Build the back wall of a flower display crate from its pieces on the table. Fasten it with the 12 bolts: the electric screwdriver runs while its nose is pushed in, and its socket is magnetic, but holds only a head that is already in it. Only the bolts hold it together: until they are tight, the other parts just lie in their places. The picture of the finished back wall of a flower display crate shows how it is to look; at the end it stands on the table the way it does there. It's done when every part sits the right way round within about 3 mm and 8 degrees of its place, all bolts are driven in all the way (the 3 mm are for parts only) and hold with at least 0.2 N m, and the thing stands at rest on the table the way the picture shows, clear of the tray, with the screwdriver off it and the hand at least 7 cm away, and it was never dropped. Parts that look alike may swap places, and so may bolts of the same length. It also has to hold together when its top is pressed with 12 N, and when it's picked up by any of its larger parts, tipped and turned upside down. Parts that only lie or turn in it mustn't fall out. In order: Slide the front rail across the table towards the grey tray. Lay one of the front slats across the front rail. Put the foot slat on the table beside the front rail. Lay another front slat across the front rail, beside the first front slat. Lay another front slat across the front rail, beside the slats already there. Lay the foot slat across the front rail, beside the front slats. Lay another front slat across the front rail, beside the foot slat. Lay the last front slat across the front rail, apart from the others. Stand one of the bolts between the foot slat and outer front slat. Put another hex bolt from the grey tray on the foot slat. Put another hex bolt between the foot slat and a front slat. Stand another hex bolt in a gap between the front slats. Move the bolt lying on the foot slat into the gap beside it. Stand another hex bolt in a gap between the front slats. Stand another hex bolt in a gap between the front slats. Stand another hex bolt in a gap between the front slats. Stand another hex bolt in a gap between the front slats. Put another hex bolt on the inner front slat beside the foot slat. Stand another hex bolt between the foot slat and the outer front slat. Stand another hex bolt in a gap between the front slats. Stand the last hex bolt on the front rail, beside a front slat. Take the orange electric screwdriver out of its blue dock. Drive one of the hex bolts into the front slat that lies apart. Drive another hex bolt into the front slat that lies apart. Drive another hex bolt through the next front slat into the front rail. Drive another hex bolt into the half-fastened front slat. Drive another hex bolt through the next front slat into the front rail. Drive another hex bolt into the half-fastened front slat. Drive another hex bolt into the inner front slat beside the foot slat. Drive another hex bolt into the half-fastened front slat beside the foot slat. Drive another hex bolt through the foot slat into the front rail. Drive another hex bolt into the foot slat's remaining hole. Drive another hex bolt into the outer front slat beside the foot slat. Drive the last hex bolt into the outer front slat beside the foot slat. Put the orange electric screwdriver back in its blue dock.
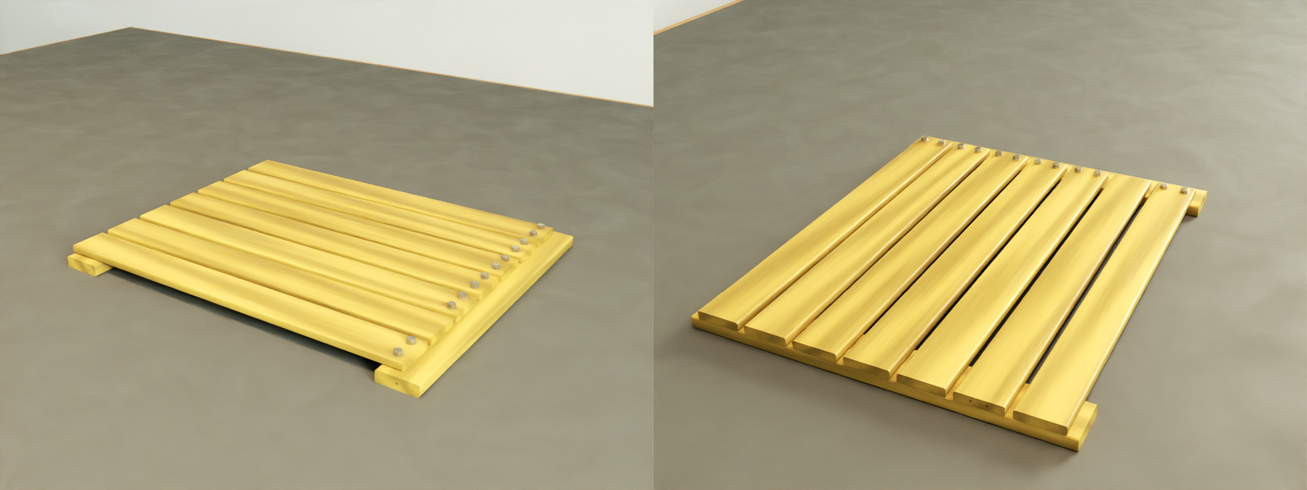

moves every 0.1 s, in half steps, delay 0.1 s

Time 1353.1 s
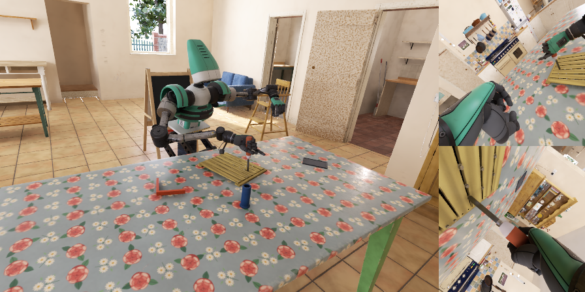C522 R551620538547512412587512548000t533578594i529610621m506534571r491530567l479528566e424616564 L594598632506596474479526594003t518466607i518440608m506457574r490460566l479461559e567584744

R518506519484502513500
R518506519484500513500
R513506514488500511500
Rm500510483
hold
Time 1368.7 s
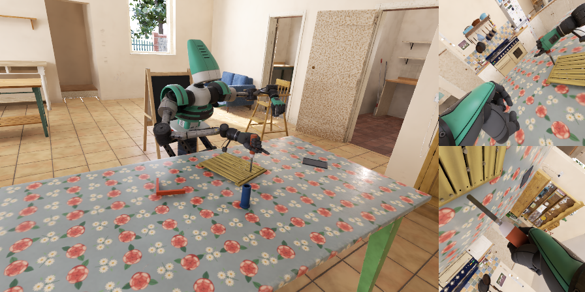C522 R554614530546510412587518547000t533578595i529610621m505534571r491530567l479528566e428611561 L594598631506596474479526594003t518466607i518440608m506457574r490460566l479461559e567584744

hold
Rr498514487
Rl499512481
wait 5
Rr497514488
hold
hold
hold
Rr498514488
hold
hold
hold
Rr499514488
hold
hold
Rl500512481
hold
Rl499512481
hold
hold
hold
R497496505502500500500
R492496512504500497500
R486496521507500494500t499501498
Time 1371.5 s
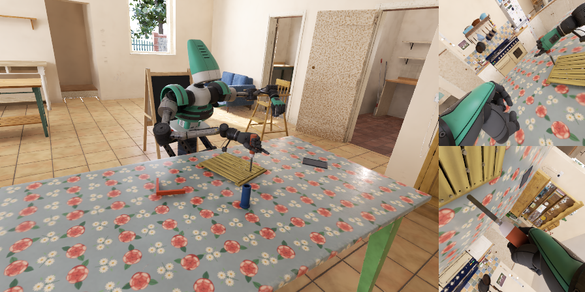C522 R554614530546510412587517547000t533578595i529610621m505534571r491530566l479528566e428611562 L594598631506596475479526594003t518466607i518440608m506457574r490460566l479461559e567584744

R482500530509500492500
R482502530509500492500e480506502
R485504526507500494500r498514488
R491500514
hold
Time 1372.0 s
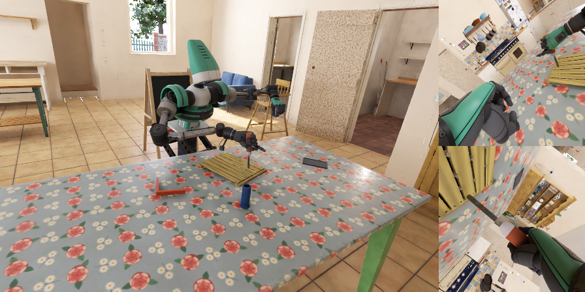C522 R550615537547513413587509548000t532578594i529610621m505534571r491530566l479528566e423613562 L594598631506596474479526594003t518466607i518440608m506457574r490460566l479461559e567585744

Rt500501500
R500498500502500500500
hold
hold
R498498502
hold
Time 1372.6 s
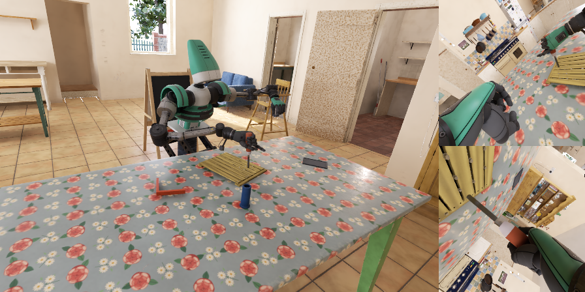C522 R550615537547513412587508548000t533578595i529610621m505534571r491530566l479528566e423613563 L594598631506596475479526594003t518466607i518440608m506457574r490460566l479461559e567584744

hold
hold
Rt500502499
hold
hold
hold
Rt500501498
hold
Rl498512481
hold
hold
hold
Rl499512481
hold
hold
Rt500501500
hold
hold
Rt500502499
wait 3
R498504500
R498508500t500502498
R498514500l499512480
R498516500
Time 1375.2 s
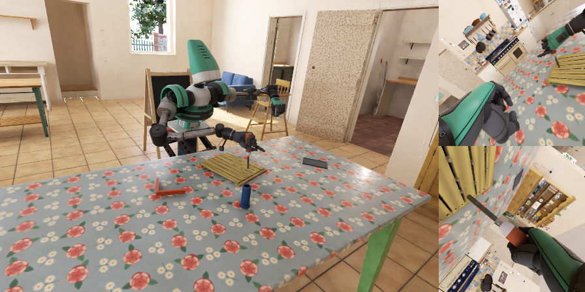C522 R549616537547513413587509548000t533578595i529610621m505534571r491530566l479528566e423614563 L594598631506596475479526594003t518466607i518440608m506457574r490460566l479461559e567584744

R500518502
R502514502
R500510500
R500510500l500513481
R500514500
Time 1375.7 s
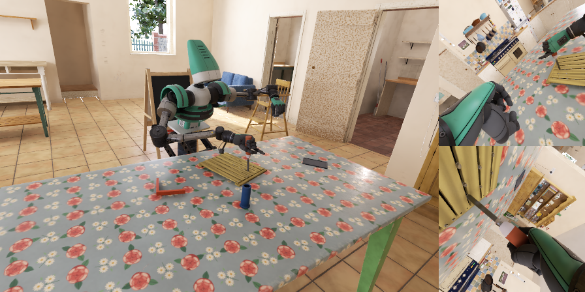C522 R550620537547513413587508548000t533578595i529610621m505534571r491530566l479528565e423616564 L594598631506596474479526594003t518466607i518440608m506457574r490460566l479461559e567584744

R500514500500500502500
R506512507495500507500
R513508514488502513500l499512481
R516504517484502513500
R516506519483500516500
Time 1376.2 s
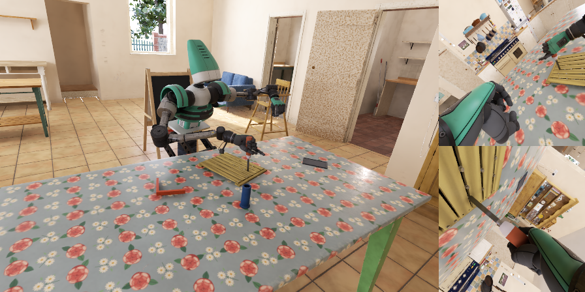C522 R551621539546512412587513547000t533578595i529610621m505534571r491530566l479529566e425616564 L594598632506596474479526594003t518466607i518440608m506457574r490460566l479461559e567584744

R516506519483500516500l499512481
R516506517484500513500
R511508512489500508500
hold
Rl499512481
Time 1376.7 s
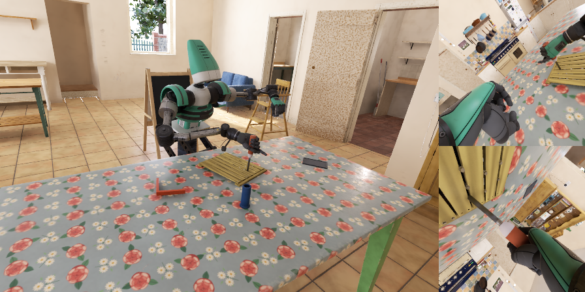C522 R555620543545507411584529545000t533578595i529610621m505534571r491530566l479528566e431615563 L594598632506596474479526594003t518466607i518440608m506457574r490460566l479461559e567584744

Rt499501498
hold
hold
hold
hold
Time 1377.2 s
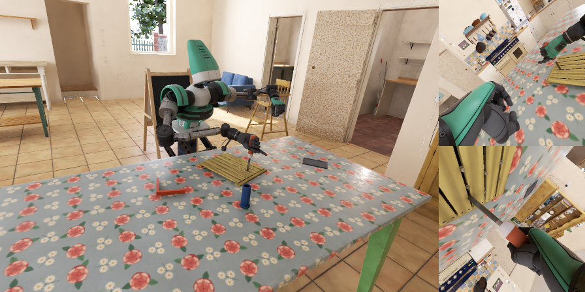C522 R555620543545507411584529545000t533578594i529610621m505534571r491530566l479528566e431615563 L594598632506596474479526594003t518466607i518440608m506457574r490460566l479461559e567584744

Rl498512481
hold
Rt500501500
Rl499512481
hold
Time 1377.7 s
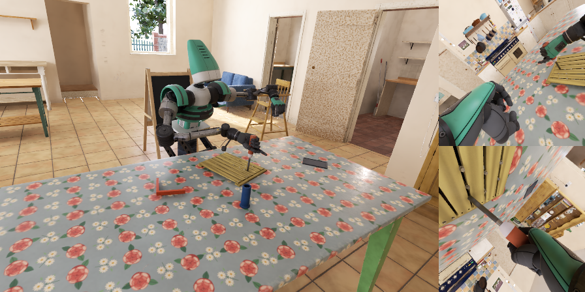C522 R555620543545507411584529545000t533578594i529610621m505534571r491530566l478528565e431615563 L594598632506596474479526594003t518466607i518440608m506457574r490460566l479461559e567584744

hold
hold
Rt500502499
hold
hold
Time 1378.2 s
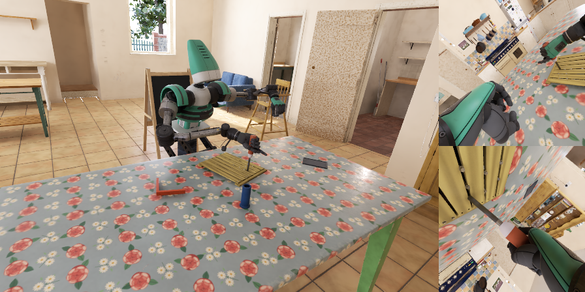C522 R555620543545507411584529545000t533578595i529610621m505534571r491530566l478528565e431615563 L594598632506596474479526594003t518466607i518440608m506457574r490460566l479461559e567584744

hold
Rt500502498l500513481
hold
hold
hold
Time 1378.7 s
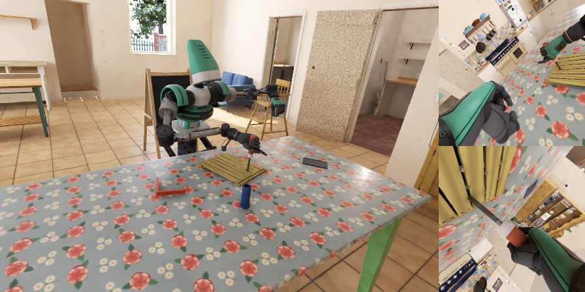C522 R555620543545507411584529545000t533578595i529610621m505534571r491530566l479528566e431615563 L594598632506596474479526594003t518466607i518440608m506457574r490460566l479461559e567584744

Rl499512481
hold
R500504498
R498498498502500498500
R493490495505500495500m501510482
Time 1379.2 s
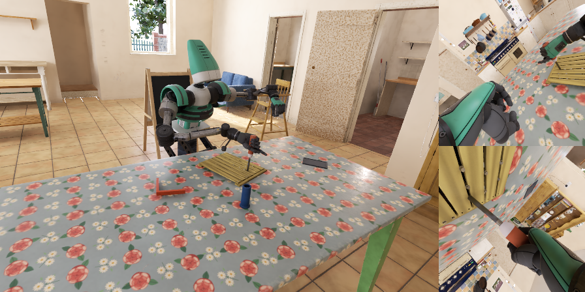C522 R555620543545507411584529545000t533578595i529610621m505534571r491530566l479528566e431614563 L594598632506596474479526594003t518466607i518440608m506457574r490460566l479461559e567584744

R490482492509500492500l499512481
R490472482508502490500
R489474476508502490500
R494484462507500492500m500510483
R502494451
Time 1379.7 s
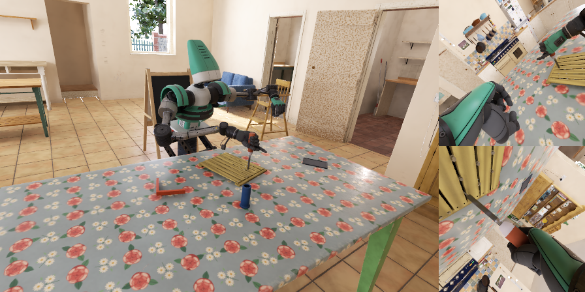C522 R553615540545510411586521546000t533578595i529610621m506534571r491530566l479528566e428613562 L594598631506596474479526594003t518466607i518440608m506457574r490460566l479461559e567584744

R507500454504500499500
R505502466
R501498484
Rl498512481
hold
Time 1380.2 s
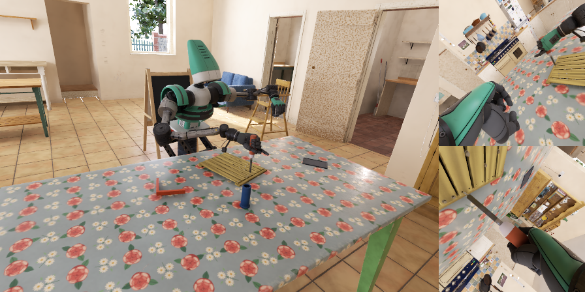C522 R554615530545511411587518546000t533578595i529610621m506534571r491530566l479528566e428611561 L594598631506596475479526594003t518466607i518440608m506457574r490460566l479461559e567584744

hold
R500500500t500501498m500510483
hold
Rl499512481
hold
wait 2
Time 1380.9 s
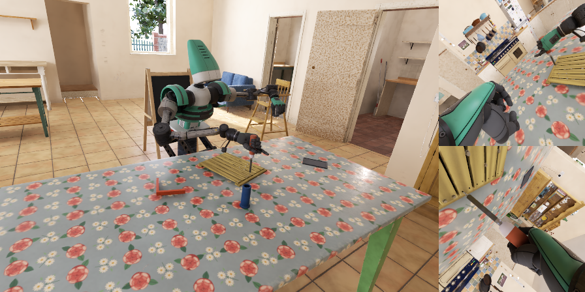C522 R554615530545511411587518546000t533578594i529610621m506534571r491530566l479528566e428611561 L594598631506596474479526594003t518466607i518440608m506457574r490460566l479461559e567584744

hold
Rt499501500m499510483
hold
hold
Rm500510483l500513481
Rl499513481
Rt500501499
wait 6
Rt500501499m500510483
hold
hold
hold
hold
R500498500
R502500500l498512482
R502504500
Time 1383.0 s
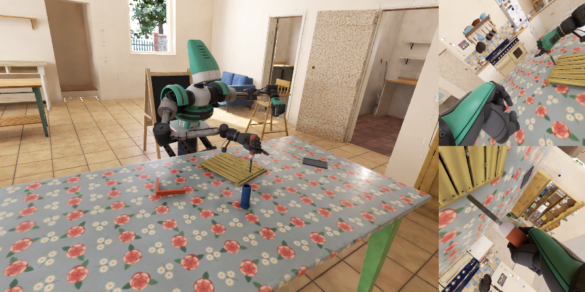C522 R554615529545511411587518546000t533578594i529610621m505534571r491530566l479528566e428611561 L594598631506596475479526594003t518466607i518440608m506457574r490460566l479461559e567584744

R500506500r499514488
R498506500
R498504500l499512481
hold
R498502500
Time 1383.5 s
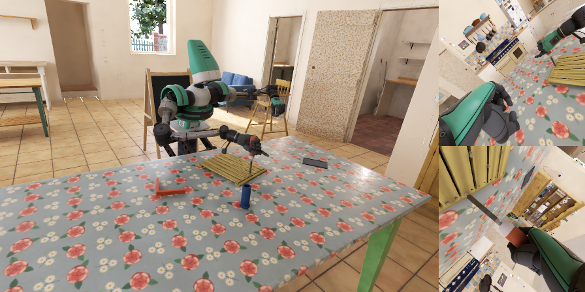C522 R554617529545511411587518546000t533578594i529610621m505534571r492530566l479528566e428612562 L594598631506596475479526594003t518466607i518440608m506457574r490460566l479461559e567584744

hold
Rr498514488
hold
hold
hold
Rt500501499
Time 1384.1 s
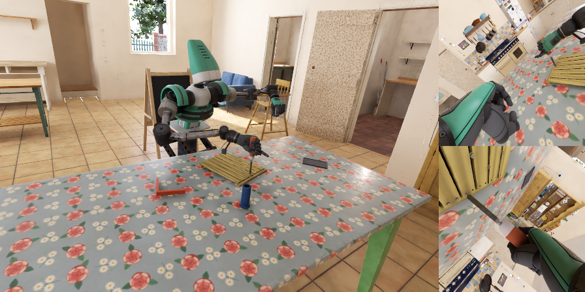C522 R554617529545511411587518546000t533578594i529610621m505534571r491530566l479528566e428612562 L594598631506596475479526594003t518466607i518440608m506457574r490460566l479461559e567584744

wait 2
R500498502
R500502502
R500504500l499512481
R500508500
R500508500
R498512500
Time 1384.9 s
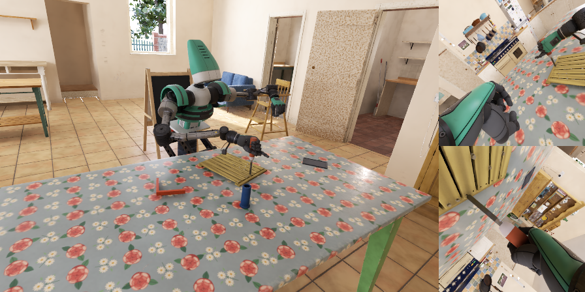C522 R554618529545511411587518546000t533578594i529610621m505534571r491530566l479528566e428613562 L594598631506596474479526594003t518466607i518440608m506457574r490460566l479461559e567584744

R500514500
R500514500
hold
Rm501510483
Rt500501500r498514488
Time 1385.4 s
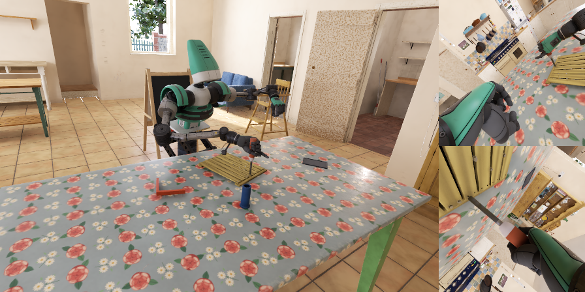C522 R554619529545511412587518547000t533578594i529610621m505534571r491530566l479528566e428613562 L594598632506596474479526594003t518466607i518440608m506457574r490460566l479461559e567584744

hold
Rm500510483
hold
hold
Rt500502498
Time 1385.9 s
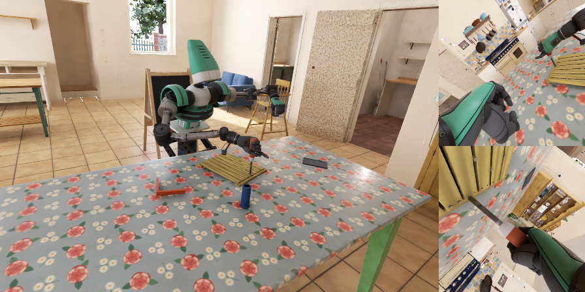C522 R554619529545511412587518547000t533578595i529610621m506534571r491530566l479528566e428613562 L594598632506596474479526594003t518466607i518440608m506457574r490460566l479461559e567584744

hold
R498510500
hold
hold
R500510502
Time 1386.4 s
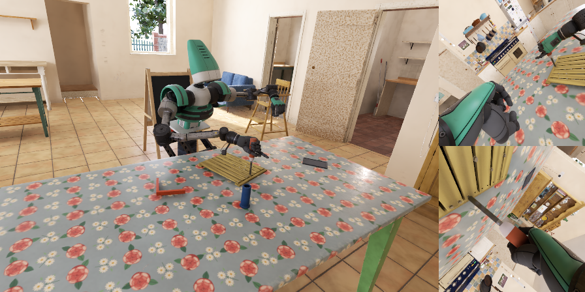C522 R554619529545511412587518547000t533578595i529610621m505534571r491530566l479528566e428613562 L594598632506596474479526594003t518466607i518440608m506457574r490460566l479461559e567584744

Rl499512480
hold
R500510500
R500512500
hold
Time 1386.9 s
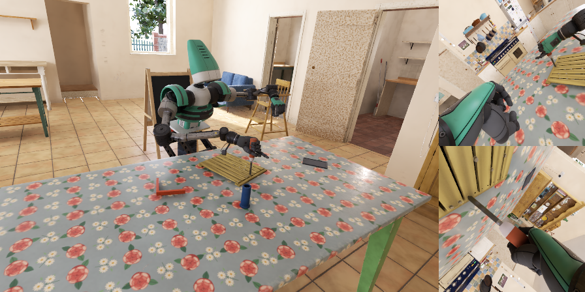C522 R554619529545511412587518547000t533578595i529610621m505534571r491530566l479528565e428613562 L594598632506596474479526594003t518466607i518440608m506457574r490460566l479461559e567584744

R498510500
hold
hold
R500512502
hold
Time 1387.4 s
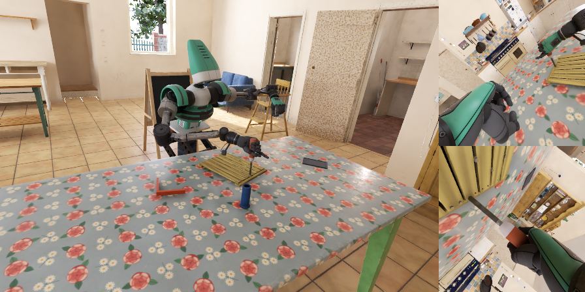C522 R554620529545511412587518547000t533578595i529610621m505534571r491530566l479528565e428613562 L594598632506596474479526594003t518466607i518440608m506457574r490460566l479461559e567584744

hold
hold
R498510502t499502498
hold
R498510500
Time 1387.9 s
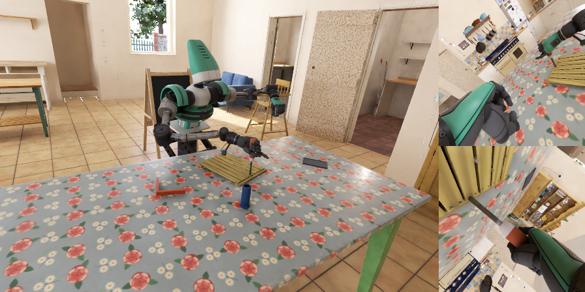C522 R554620529545511412587518547000t533578595i529610621m505534571r491530566l479528565e428613562 L594598632506596474479526594003t518466607i518440608m506457574r490460566l479461559e567584744

Rl500513481
hold
R500510500
hold
Rl499512481
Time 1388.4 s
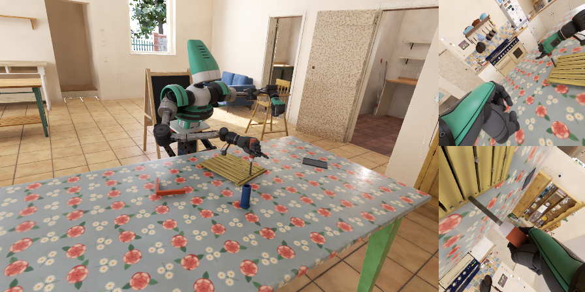C522 R554620529545511412587518547000t532578594i529610621m505534571r491530566l479529566e428613562 L594598632506596474479526594003t518466607i518440608m506457574r490460566l479461559e567584744

Rt500501499
R498512502
Rl499512481
R498510500
Rr499514489
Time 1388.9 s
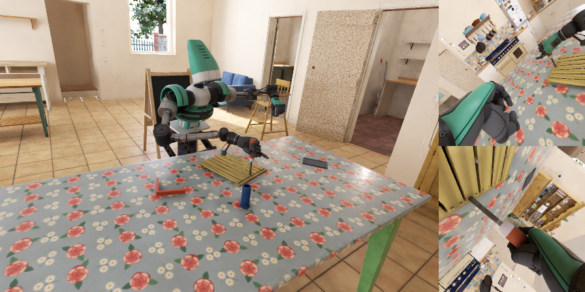C522 R554620529545511412587518547000t533578594i529610621m505534571r491530566l479528566e428613562 L594598632506596474479526594003t518466607i518440608m506457574r490460566l479461559e567584744

R500510500
hold
hold
hold
R500510500r498514488
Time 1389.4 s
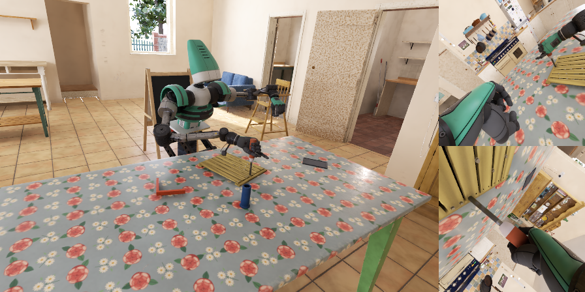C522 R554620529545511412587518547000t533578594i529610621m505534571r491530566l479528566e428613562 L594598632506596474479526594003t518466607i518440608m506457574r490460566l479461559e567584744

hold
hold
Rl499512481
hold
hold
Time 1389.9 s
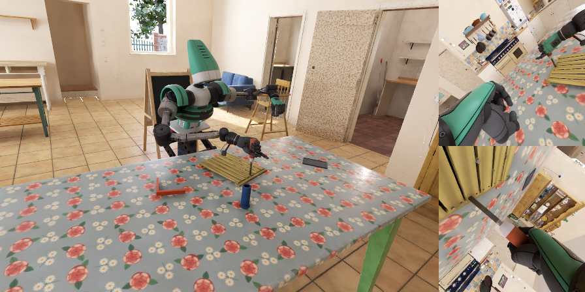C522 R554620529546511412586518547000t533578594i529610621m506534571r491530567l479529566e428613562 L594598632506596474479526594003t518466607i518440608m506457574r490460566l479461559e567584744

Rt501501499m500511484
Rl498512480
Rr499513487
Rt500501499
Rm500511485l499512480
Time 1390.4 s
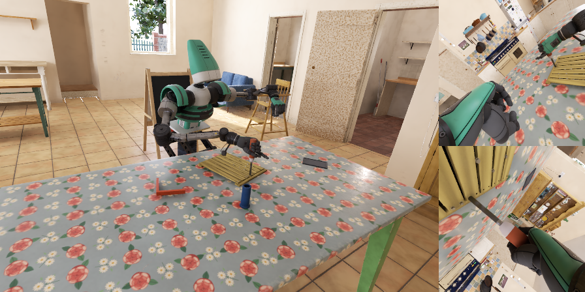C522 R554620529545512412586518547000t534578594i529610621m506534571r491530566l478529566e428613562 L594598632506596474479526594003t518466607i518440608m506457574r490460566l479461559e567584744

hold
Rt499501499
hold
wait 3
Rm499511485
hold
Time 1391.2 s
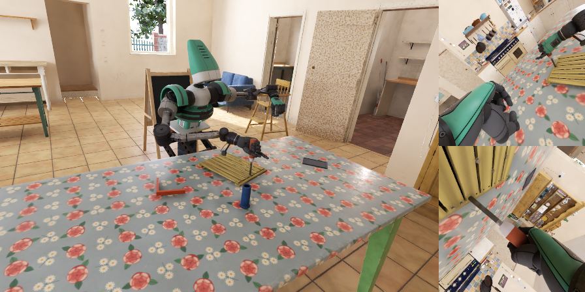C522 R554620529545512412586518547000t533578594i529610621m506534571r491530566l478529566e428613562 L594598632506596474479526594003t518466607i518440608m506457574r490460566l479461559e567584744

hold
Rr498513487
Rt500501500m500511485
Rt500501500m500511485
Rt500501500
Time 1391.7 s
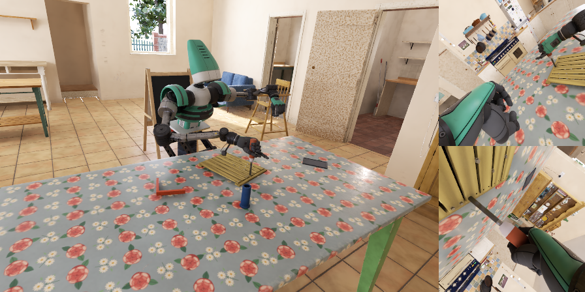C522 R554620529545512412587518547000t533578595i529610621m505534571r491530566l478528566e428613562 L594598632506596474479526594003t518466607i518440608m506457574r490460566l479461559e567584744

Rt500500499
R500508500t500501499
R500504502498500500500
R502498508494500501500l500512480
R505492515489500504500
R510492527479500506500
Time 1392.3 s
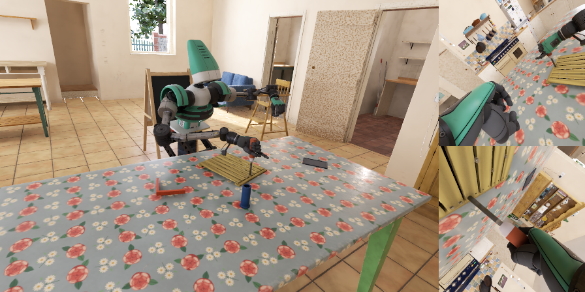C522 R554620530545510412586519547000t533578595i529610621m505534572r491530566l479528566e428613562 L594598632506596474479526594003t518466607i518440608m506457574r490460566l479461559e567584744

R512492536471500508500t500501499
R513494542470500510500
R515496544468502511500m501510484
R515498544466502511500l499512480
R513500540468500511500
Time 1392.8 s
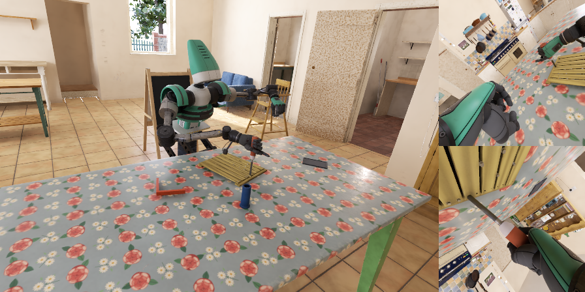C522 R557618539545492411584537540000t533578595i529610621m505534571r491530566l479529566e433616564 L594598631506596475479526594003t518466607i518440608m506457574r490460566l479461559e567584744

R509498533475500507500r499514488
R505492523485500505500t499501498m500510484
R499488513496500503500
R491482504510500498500
R479482498523500493500
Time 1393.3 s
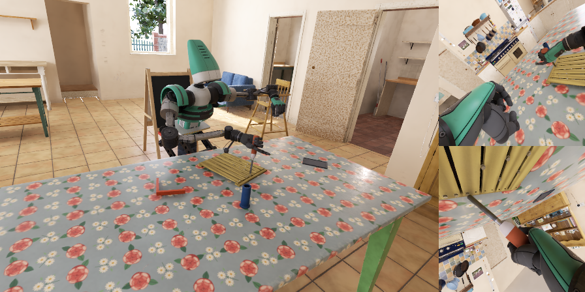C522 R560616547546479414581549531000t533578594i529610621m506534571r492530566l479529566e437617565 L594598631506596474479526594003t518466607i518440608m506457574r490460566l479461559e567584744

R473486498530500490500t500501500
R469490498532500489500
R469494498532500489500e466488493
R469500498532500489500t500501500m499510484r498513488l498512480
R473504498530500490500
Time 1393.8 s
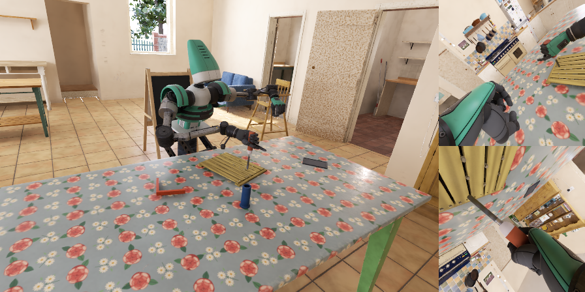C522 R553614546545495411584534541000t532578594i529610621m506534571r492530566l479529566e429615563 L594598631506596474479526594003t518466607i518440608m506457574r490460566l479461559e567584744

R479506498523500493500
R487504499515500495500t500501499m500510483
R494502499
Rl499512480
hold
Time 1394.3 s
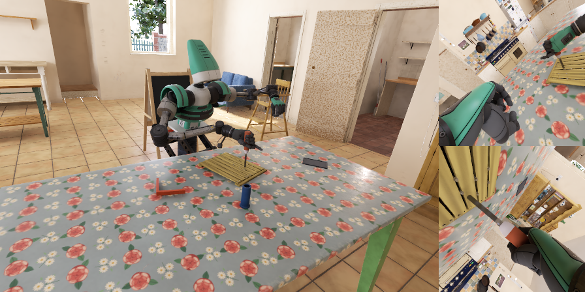C522 R548616546546510412586519547000t533578595i529610621m505534571r491530566l479528566e424615563 L594598631506596475479526594003t518466607i518440608m506457574r490460566l479461559e567584744

hold
hold
hold
Rm500511485
hold
hold
hold
hold
hold
Rr498513487
hold
Rm499511486l499512479
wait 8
Rm500512486l500512480
hold
hold
hold
R498500498
R495504497r499514488l499512480
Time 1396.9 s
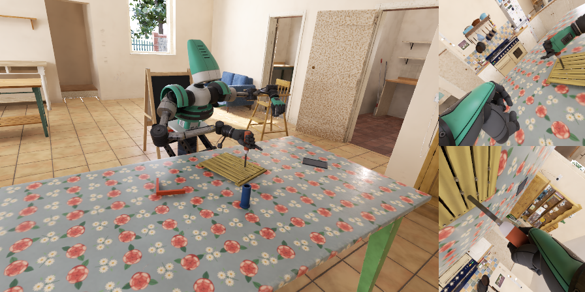C522 R548616546546510412586519547000t533578595i529610621m505534572r491530566l479528565e424615563 L594598631506596475479526594003t518466607i518440608m506457574r490460566l479461559e567584744

R493508497m500511485
R494510499t501501498
R496510499
R498510498
R498510500
